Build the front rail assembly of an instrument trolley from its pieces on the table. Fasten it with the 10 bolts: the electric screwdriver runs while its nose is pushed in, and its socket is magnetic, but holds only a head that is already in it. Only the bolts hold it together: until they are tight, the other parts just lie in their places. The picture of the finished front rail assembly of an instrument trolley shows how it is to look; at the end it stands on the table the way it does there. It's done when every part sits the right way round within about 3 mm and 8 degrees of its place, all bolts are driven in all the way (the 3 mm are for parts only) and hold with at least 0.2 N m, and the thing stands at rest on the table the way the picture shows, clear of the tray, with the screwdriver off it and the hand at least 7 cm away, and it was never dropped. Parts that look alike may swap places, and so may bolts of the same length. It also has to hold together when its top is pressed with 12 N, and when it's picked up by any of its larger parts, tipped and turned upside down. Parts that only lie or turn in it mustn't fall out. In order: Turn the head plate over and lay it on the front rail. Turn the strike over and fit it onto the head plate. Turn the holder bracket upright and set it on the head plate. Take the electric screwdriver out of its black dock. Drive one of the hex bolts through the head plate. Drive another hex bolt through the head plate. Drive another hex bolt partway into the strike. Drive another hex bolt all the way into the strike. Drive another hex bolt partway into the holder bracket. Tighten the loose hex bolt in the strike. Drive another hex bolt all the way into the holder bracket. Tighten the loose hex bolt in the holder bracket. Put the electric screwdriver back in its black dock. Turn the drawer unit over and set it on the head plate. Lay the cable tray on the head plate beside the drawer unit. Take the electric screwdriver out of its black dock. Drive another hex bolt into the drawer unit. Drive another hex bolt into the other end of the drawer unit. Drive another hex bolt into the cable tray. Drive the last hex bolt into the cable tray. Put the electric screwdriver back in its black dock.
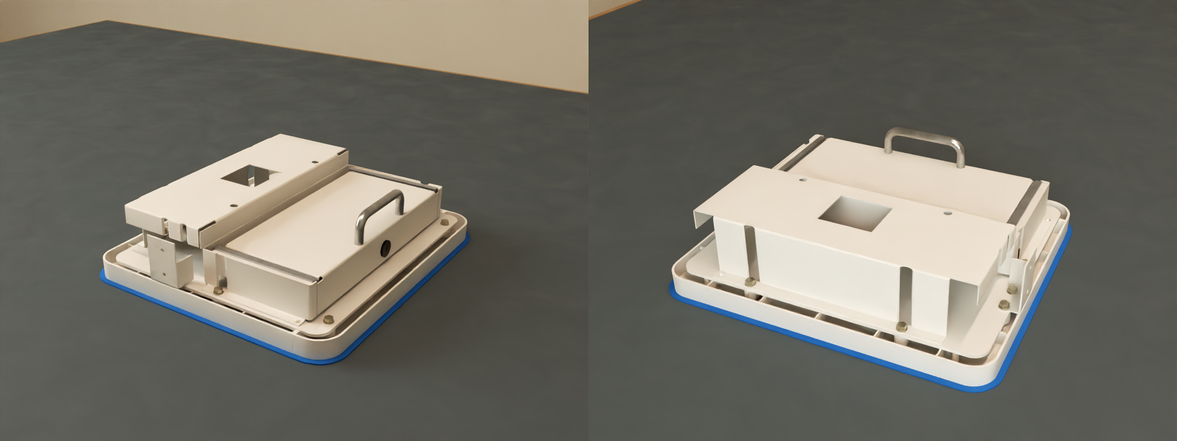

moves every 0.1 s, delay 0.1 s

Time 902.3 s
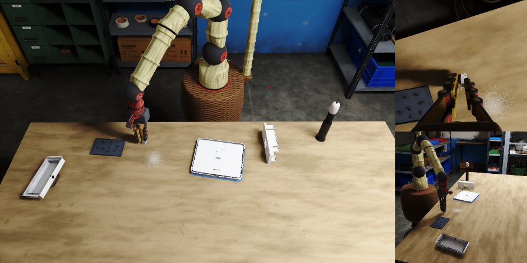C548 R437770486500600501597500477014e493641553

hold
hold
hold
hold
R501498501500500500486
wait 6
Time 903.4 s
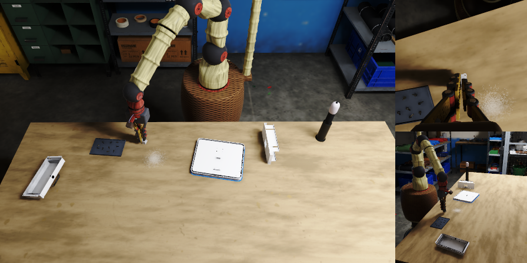C548 R437770486500600501597500477002e493641553

hold
hold
hold
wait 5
R501494501
R500487501
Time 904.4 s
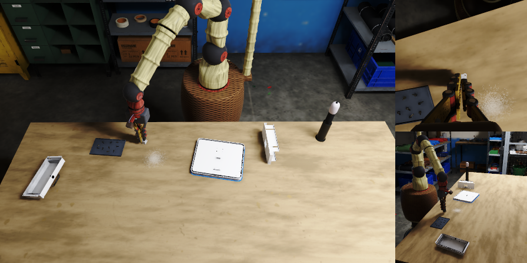C548 R437770486500600501597500477001e493641553

R500479501
R501474501
R501475501
R500479501
R500487501
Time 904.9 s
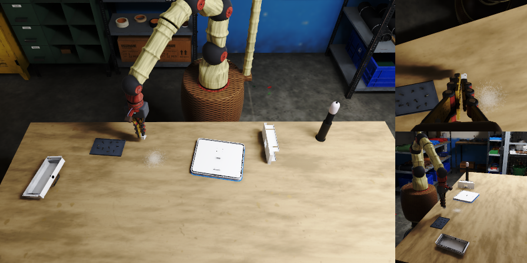C548 R437760487500600501597500477001e495637556

hold
R501498501
hold
hold
B500498500
B500492500
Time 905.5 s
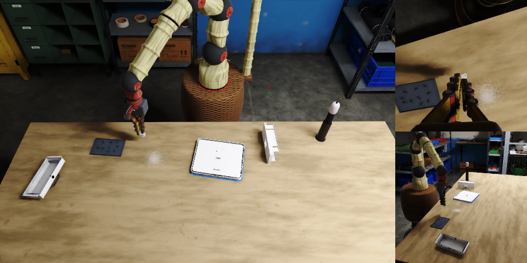C548 R437757487500600501597500477001e496637557

B500482500
B500470500
B500460500
B501451500
B501444500
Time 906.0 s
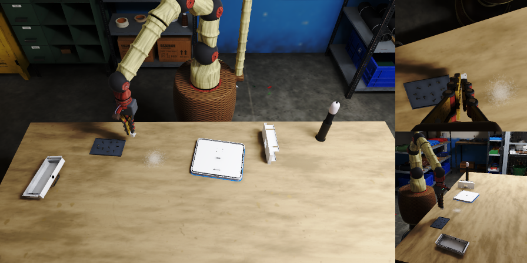C548 R422757487500600501597501477001e484637557

B501439500
B500436500
B500435500
B501437500
B501440500
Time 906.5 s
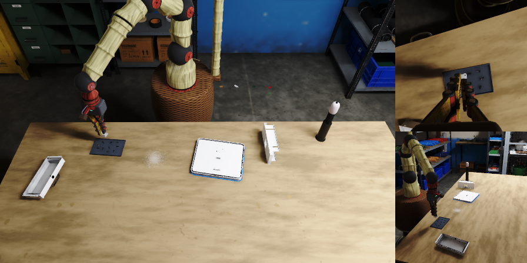C548 R389757486500600501597500477001e452637556

B500445500
B500452500
B500462500
B500472500
B500483500
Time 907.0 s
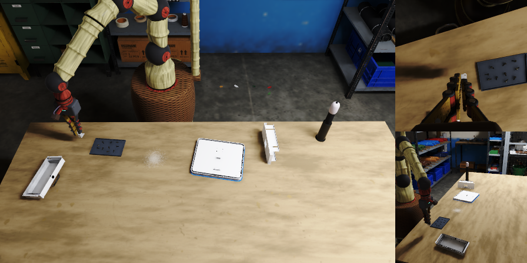C548 R363757486500600501597500477001e425636556

hold
hold
hold
hold
hold
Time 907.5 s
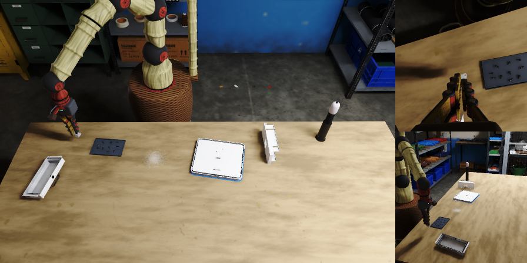C548 R361757486500600501597501477001e420636556

hold
hold
hold
hold
hold
hold
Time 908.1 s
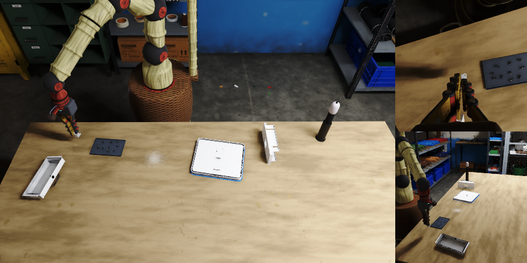C548 R361757486500600501597500477001e420637556

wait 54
R501493501
R501486502
R501483502
R501484502
R501490501
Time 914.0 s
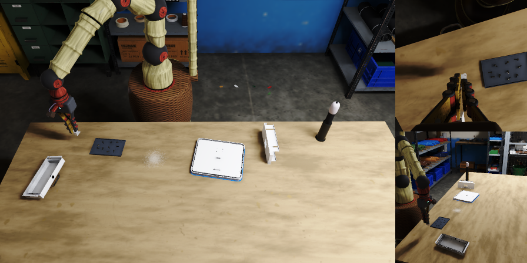C548 R361753486500600501597500477001e421635557

hold
hold
R501498501
hold
B500502500
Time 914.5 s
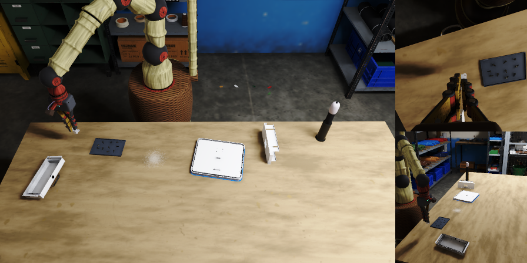C548 R361751486500600501597500477001e422634558

B500508500
B500516500
B500524500
B499531500
B499538500
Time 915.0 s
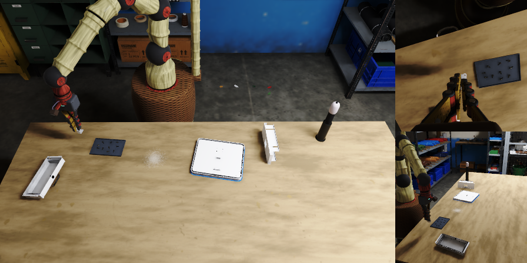C548 R367751486500600501597500477001e428634558

B499545500
B499552500
B499557500
B500562500
B500566500
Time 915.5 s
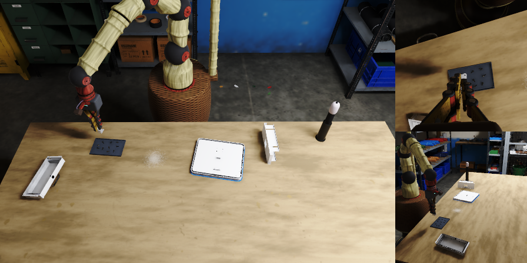C548 R392751487500600501597500477001e453634559

B499569499
B498571499
B499573500
B499573500
B499572500
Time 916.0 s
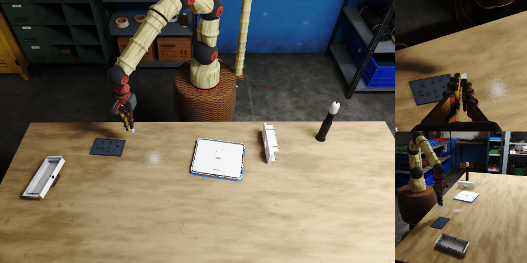C548 R429751488500600501597500477001e490634559

B499571500
B499569500
B499565500
B499561500
B499557500
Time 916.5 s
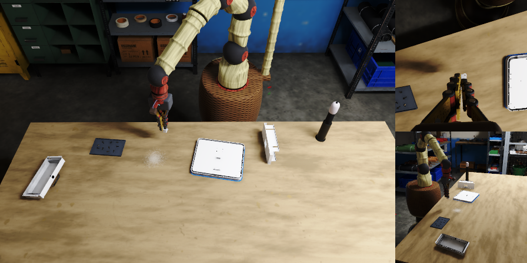C548 R466751488500600501597500476001e527634560

B499551500
B499544500
B499538500
B500531500
B500523500
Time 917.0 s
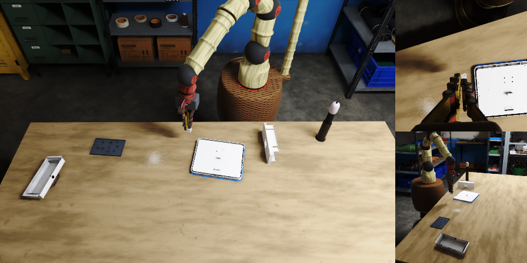C548 R494751489500600501597501476001e556634560

R499499500 B500515500
hold
hold
hold
hold
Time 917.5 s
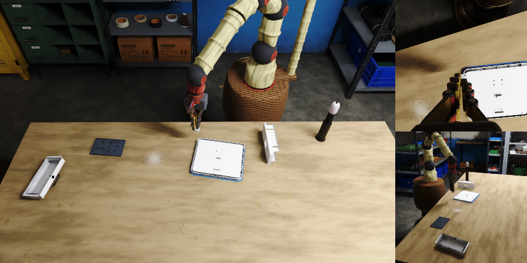C548 R499751489500600501597501477001e560634560

hold
hold
hold
hold
hold
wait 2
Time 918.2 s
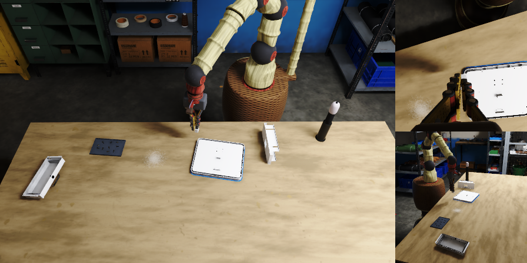C548 R499751489500600501597500476001e560634560

R501499500
R501504494500499500500
R501510488
R501514483500498500500
R501514482499498501500
R501513482499498501500
